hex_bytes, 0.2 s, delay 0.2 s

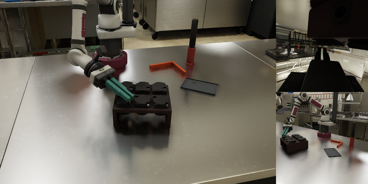R -28 419 681, 75 33 -57, 61 1 79, 6. Camera 531, 0 51 86, 100 -1 0

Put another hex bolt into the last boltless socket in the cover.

81B7FD809800800800F44
